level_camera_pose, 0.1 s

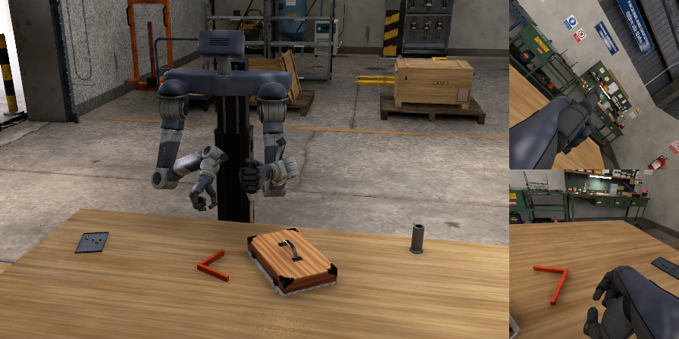R -180 825 1744, 31 85 -43, -76 -5 -65, 4, tips 17 33 107, 18 61 108, 7 44 74, -10 40 66, -21 39 60. L -77 605 1578, -99 -9 -12, -13 9 99, 0, tips 64 -96 79, 21 -40 77, 5 -38 76, -11 -36 75, -29 -47 76. Base. Camera 946, 0 35 93, 100 1 0
R455706686531585457424495435004t500500500i500500500m500500500r500500500l500500500 L481651645401491488487509599000t500500500i500500500m500500500r500500500l500500500 B500500500

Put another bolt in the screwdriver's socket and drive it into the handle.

R442709685525588460420495440004i500499500r500500499l500500499 L472648650401491494493508599000i500499495m500498494r499498495l500501498
